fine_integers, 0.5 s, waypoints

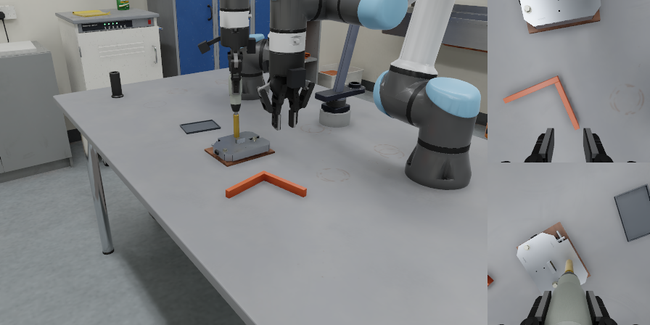R 376 -14 187, 0 0 -100, -50 -86 0, 37. L 408 241 172, 0 0 -100, -98 17 0, 31. Camera 982 944 498, -50 -75 -44, -83 55 -1
37592,-1388,18700,-30319,8168,-67,3680,40806,24136,17151,-20178,24065,59,3147

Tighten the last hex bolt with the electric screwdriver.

37589,-1431,19549,-30298,8177,-157,2695,40808,24140,17150,-20175,24061,48,3205
